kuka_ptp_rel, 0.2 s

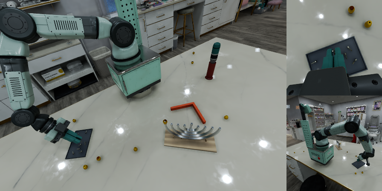R joints 96 66 24 93 4 47 -135, 177 -433 809, 36 44 -82, 78 -63 0, 6. Camera 637 -253 1330, -67 29 -68, 51 84 -15

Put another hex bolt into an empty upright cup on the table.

PTP_REL {A1 -6.51, A2 -6.16, A3 -3.91, A4 8.91, A5 1.08, A6 -13.48, A7 9.47}
GRIP(6.3)
